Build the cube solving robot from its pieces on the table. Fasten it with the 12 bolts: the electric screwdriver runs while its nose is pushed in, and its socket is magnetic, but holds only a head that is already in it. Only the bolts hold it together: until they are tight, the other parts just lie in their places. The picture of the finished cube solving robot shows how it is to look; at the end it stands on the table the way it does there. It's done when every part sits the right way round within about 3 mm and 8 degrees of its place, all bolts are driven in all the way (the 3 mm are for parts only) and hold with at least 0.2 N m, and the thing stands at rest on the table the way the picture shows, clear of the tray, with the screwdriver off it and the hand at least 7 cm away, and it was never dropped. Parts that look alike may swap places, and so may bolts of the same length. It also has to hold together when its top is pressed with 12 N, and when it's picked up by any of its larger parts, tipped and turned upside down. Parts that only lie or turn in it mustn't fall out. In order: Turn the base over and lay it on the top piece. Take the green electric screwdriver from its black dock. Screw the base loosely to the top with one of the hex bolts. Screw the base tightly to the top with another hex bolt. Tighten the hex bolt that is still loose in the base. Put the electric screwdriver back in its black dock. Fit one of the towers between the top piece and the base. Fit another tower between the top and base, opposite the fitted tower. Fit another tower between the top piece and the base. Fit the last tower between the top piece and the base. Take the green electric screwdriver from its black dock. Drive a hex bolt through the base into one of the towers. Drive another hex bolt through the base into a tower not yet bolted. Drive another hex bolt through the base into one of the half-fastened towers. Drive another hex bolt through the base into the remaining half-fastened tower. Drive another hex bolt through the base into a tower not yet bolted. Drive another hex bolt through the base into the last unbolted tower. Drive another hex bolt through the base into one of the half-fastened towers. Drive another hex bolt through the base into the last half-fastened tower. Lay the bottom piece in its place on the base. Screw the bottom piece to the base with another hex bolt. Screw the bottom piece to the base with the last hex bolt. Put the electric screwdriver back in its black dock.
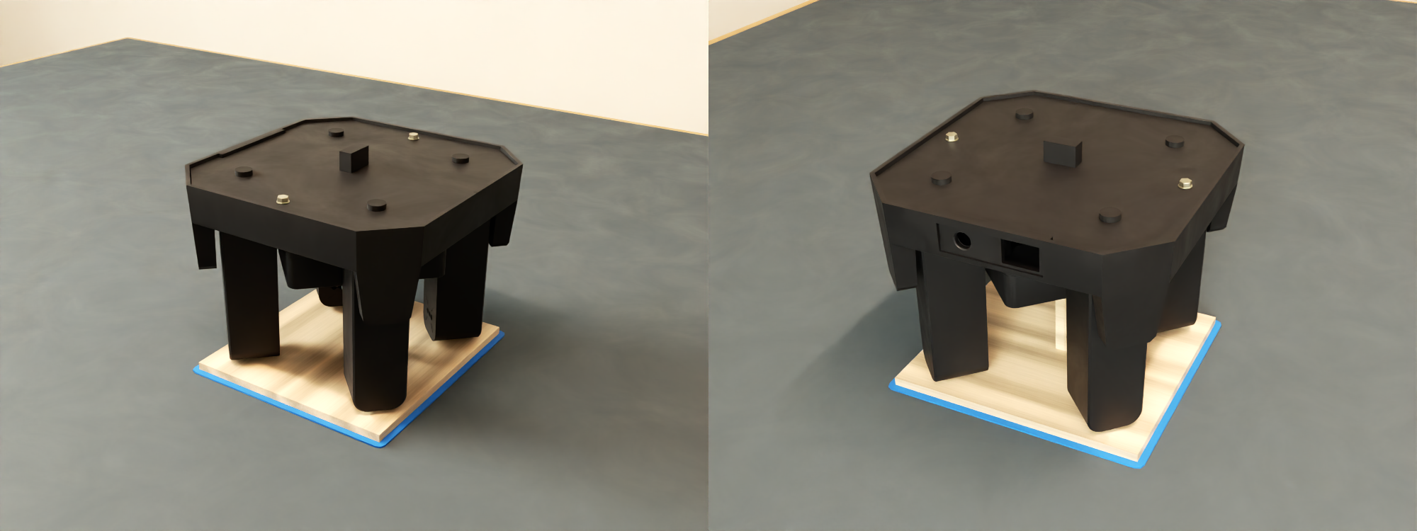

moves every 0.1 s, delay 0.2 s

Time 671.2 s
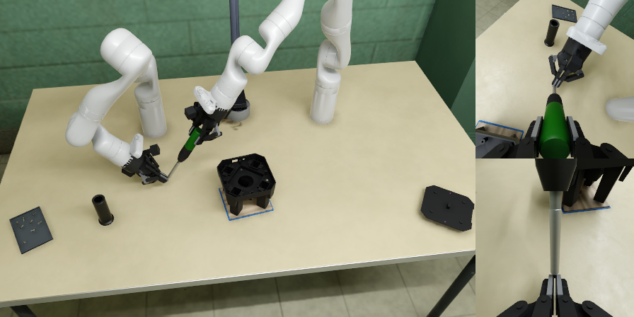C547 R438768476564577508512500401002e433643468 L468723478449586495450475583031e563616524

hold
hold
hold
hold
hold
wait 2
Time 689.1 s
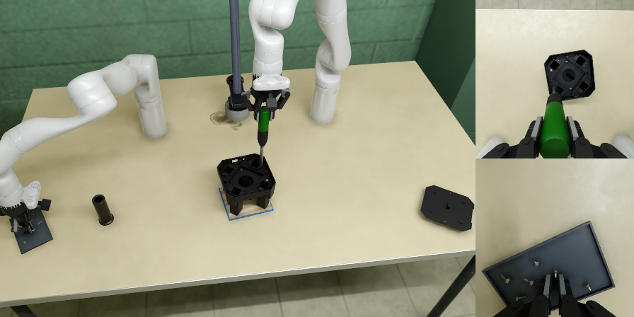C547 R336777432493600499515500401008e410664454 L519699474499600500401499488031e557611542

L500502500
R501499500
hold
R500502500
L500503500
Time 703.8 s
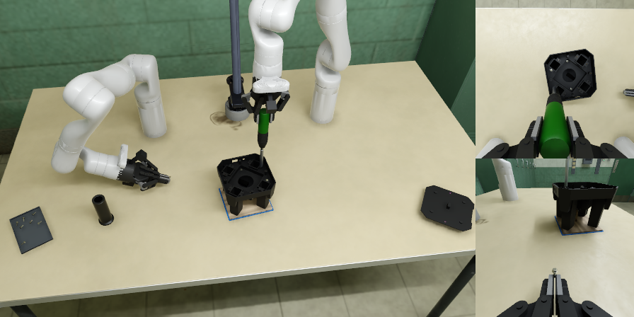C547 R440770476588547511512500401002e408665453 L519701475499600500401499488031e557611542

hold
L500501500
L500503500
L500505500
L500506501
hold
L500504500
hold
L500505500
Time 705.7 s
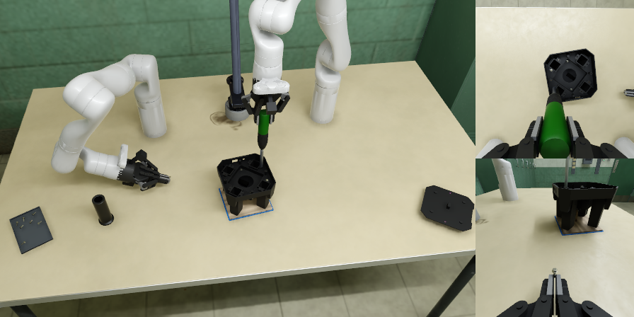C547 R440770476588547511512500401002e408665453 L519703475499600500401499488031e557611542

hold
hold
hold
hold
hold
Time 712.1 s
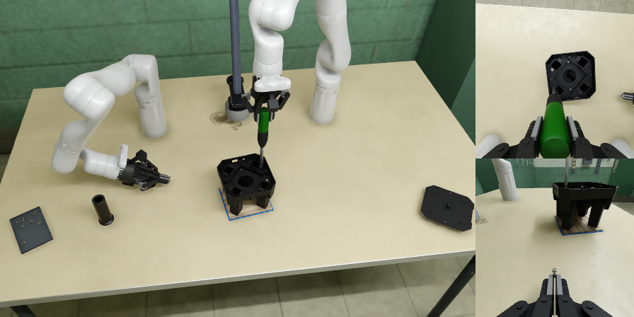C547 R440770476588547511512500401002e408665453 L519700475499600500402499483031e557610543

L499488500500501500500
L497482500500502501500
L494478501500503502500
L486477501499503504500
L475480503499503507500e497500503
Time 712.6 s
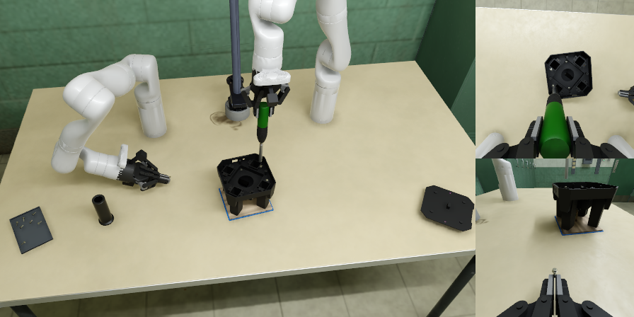C547 R440770476588547511512500401002e408665453 L518695475498600500401498485031e558610543

L464489505499502510500
L455500506499501512500
L452510507499500514500
L455518507499500514500
L460524506498500515500
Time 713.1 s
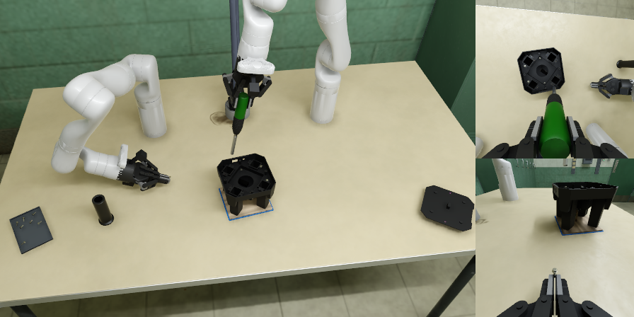C547 R440770476588547511512500401002e408665453 L500689477482598498402482489031e557610544

L462529505498500515500
L466531504498500514500
L472532502499499512500
L478530501499499510500
L485526500499500507500
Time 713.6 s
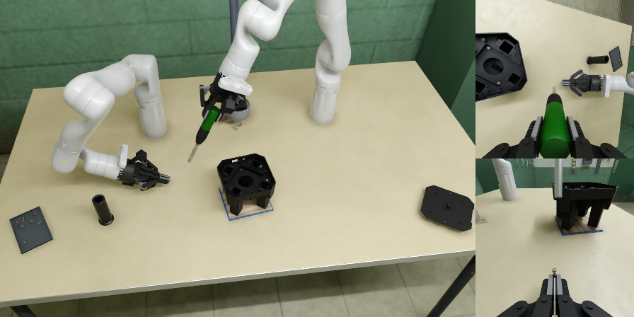C547 R440770476588547511512500401002e408665453 L479704479458591496410458490031e557610544

L490517501499500505500
L495510501
L498504500
hold
hold
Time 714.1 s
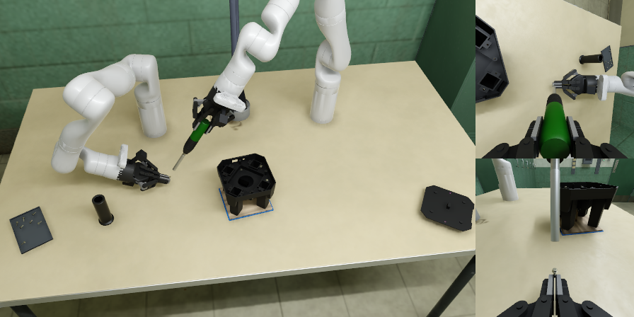C547 R440770476588547511512500401002e408665453 L473715479450586494414449489031e555612541

L500499500
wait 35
L500501500
L501503500
L500506500
L498507499
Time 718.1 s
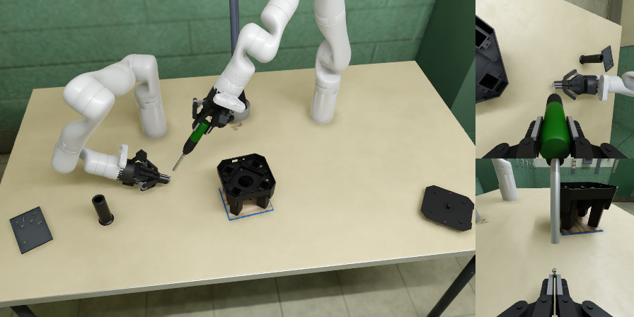C547 R440770476588547511512500401002e408665453 L473715479450586494414449490031e555612540

L496508500
L496508500
L496507500
L497505500
L497503500
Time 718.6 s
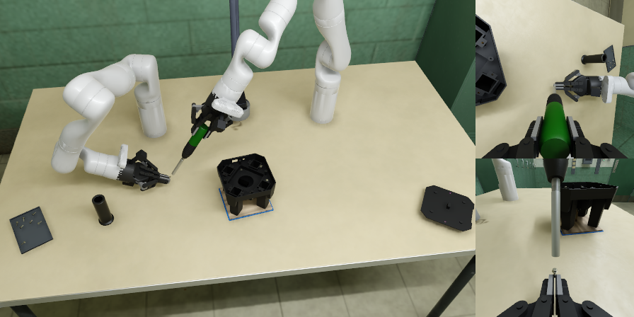C547 R440770476588547511512500401002e408665453 L471720479450586494414450489031e553613538

L497502499
L497502500
L498502500
R500499500 L499502500
hold
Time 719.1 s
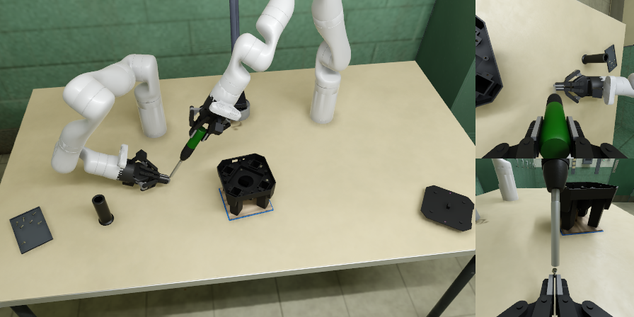C547 R440770476588547511512500401002e408665453 L470722479450586494414449489031e552614537

L500500500
L499500500
hold
L499501500
hold
hold
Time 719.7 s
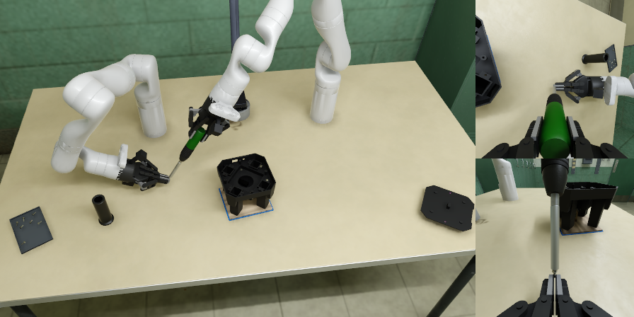C547 R439770476588547511512500401002e408665453 L469723479450586494414449489031e551614537

hold
hold
hold
R500499500
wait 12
R500499500500500501500
R499498500499500505500 L499500500
R498498499499500508500 L499500500
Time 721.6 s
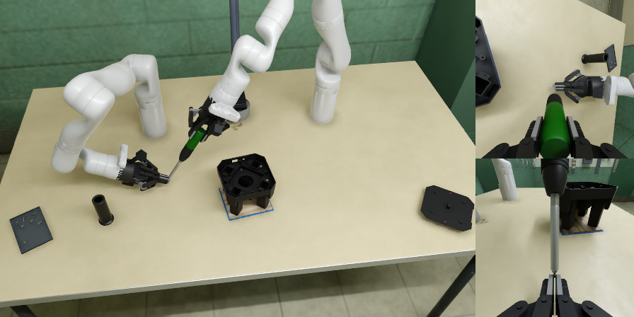C547 R439770476588547511512500401002e408665453 L469723479449586494415449490031e551614536

R498498499499500510500 L499500500
R498498500499500512500
R498496500499500513500e533473516 L499499500
R498497499499500511500 L499499499498503499500
L500500499495508499500
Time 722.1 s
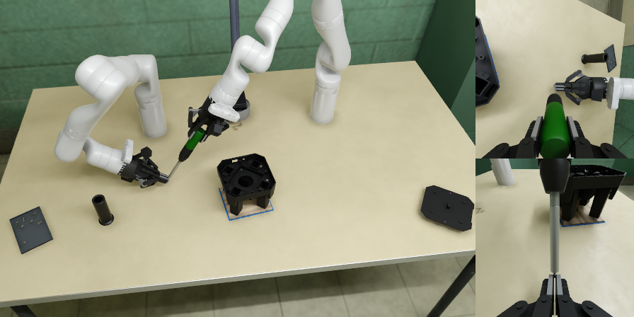C547 R439769476578562509512500401002e417655458 L469723479449586494415449489031e551614537

R500500500500500501500 L501500499492513499500
L500500499489519499500
L500500500487523499500
L500499500486524499500e501500498
L500499500486524498500
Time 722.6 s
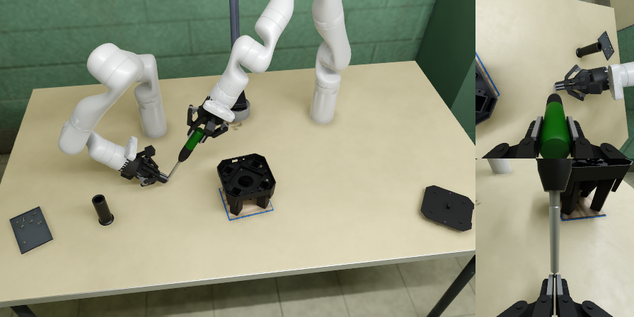C547 R438768475573568508511500401002e425649462 L468723478449586494415451517031e552614535

L500499500486524498500
L501500500486524499500
L501500499486524499500
L500499500488522498500
L500499500489519498500
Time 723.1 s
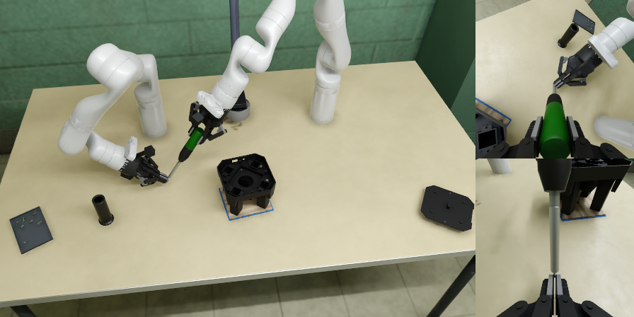C547 R438768475573568509511500401002e425649462 L469723478449586494432464564031e554614533

L501500500492513500500
hold
hold
L501499500
hold
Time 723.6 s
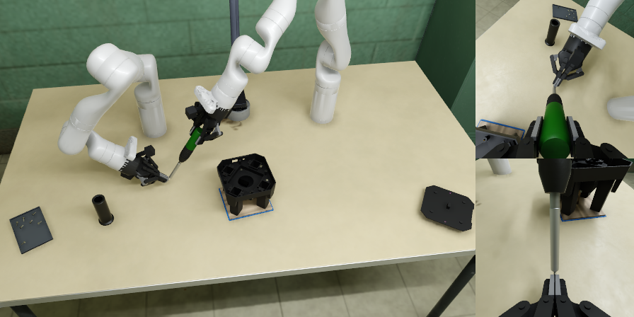C547 R438768476573568509511500401000e424649462 L469723478450586495449476583031e555614532

hold
hold
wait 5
R500500500500500500509
L499499499
hold
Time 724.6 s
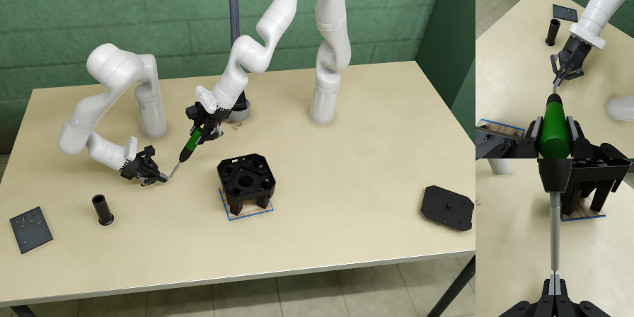C547 R438768476573568509511500401000e424649462 L469723478450586495449476583031e556614532

L499500500
L499500501
L499499501
hold
hold
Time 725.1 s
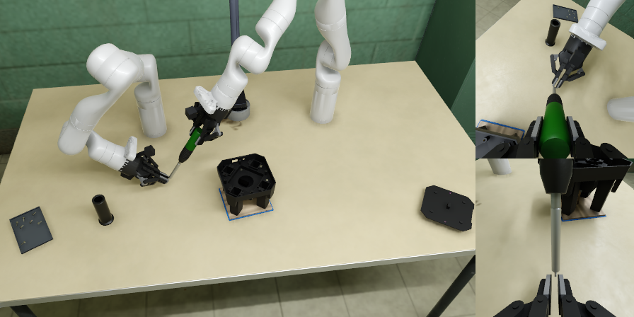C547 R438768476573568509511500401008e424649462 L468723478450586495449476583031e555615531

hold
hold
hold
hold
hold
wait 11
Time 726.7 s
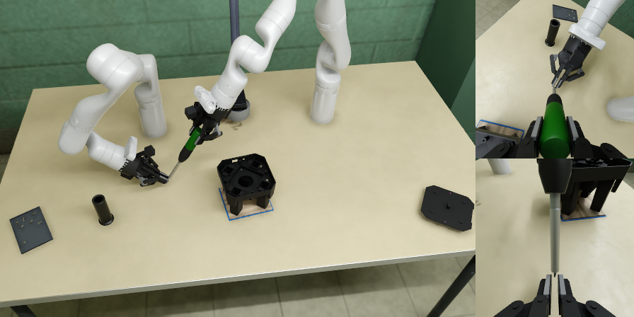C547 R438768476573568509511500401008e424649462 L468723478450586495449476583031e555615532

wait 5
R500500500500500500505
L501498500
hold
hold
R500500500500500500497
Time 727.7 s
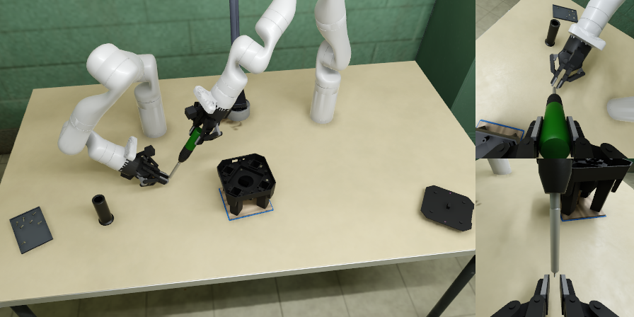C547 R438768476573568509511500401013e424649462 L468723478450586495449476583031e555615532

hold
hold
hold
hold
hold
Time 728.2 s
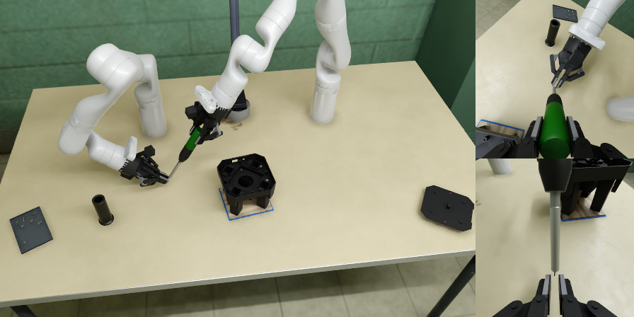C547 R438768476573568509511500401010e424649462 L468723478450586495449476583031e555614532

hold
hold
hold
hold
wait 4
L501498500
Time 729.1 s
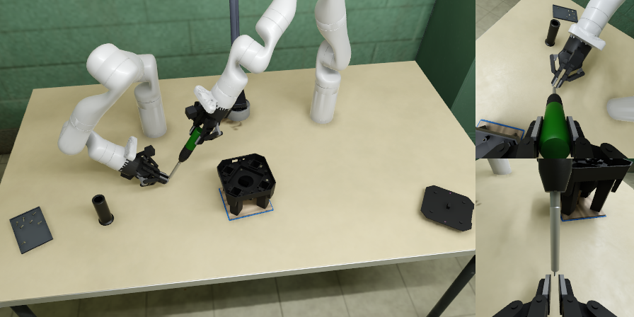C547 R438768476573568509511500401010e424649462 L468723478450586495449476583031e555614532

L502496500
L503494500
L504493499
L504492499
L503493499
L502495500
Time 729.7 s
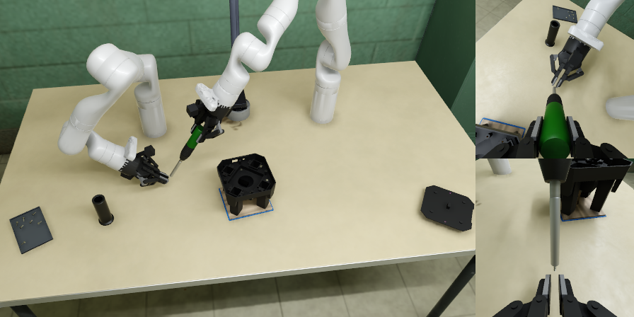C547 R438768476573568509511500401010e424649462 L470721478450586495449476583031e556614533

L502497500
hold
L501498501
hold
hold
